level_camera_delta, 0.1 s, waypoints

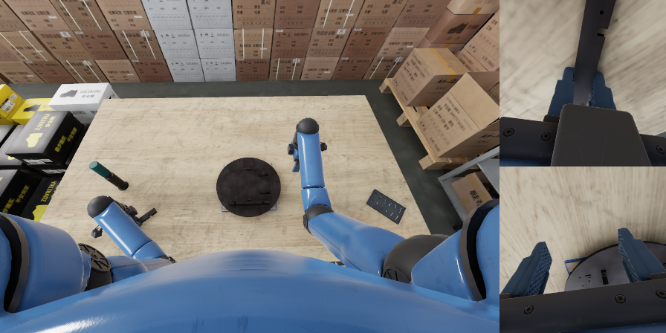R 205 745 458, 0 100 0, 2 0 -100, 80. L -497 842 202, -1 100 1, 66 1 -75, 22. Base. Camera 856, 0 87 50, 100 0 0

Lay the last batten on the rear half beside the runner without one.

R500500500 L500496500500501500478 B500500500
